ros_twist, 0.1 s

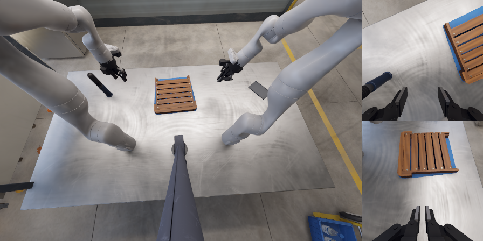R 402 -283 192, 0 43 -90, 100 0 0, 10. L 423 337 217, 2 -2 -100, -38 -92 1, 59. Camera -104 -3 800, 36 -2 -93, -6 -100 0

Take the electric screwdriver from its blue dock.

right_twist: {linear: {x: 0.000, y: 0.000, z: 0.000}, angular: {x: 0.00, y: 0.00, z: 0.00}}
right_gripper: {position: 0.009}
left_twist: {linear: {x: 0.068, y: 0.201, z: 0.090}, angular: {x: -0.01, y: -0.02, z: -0.39}}
left_gripper: {position: 0.059}
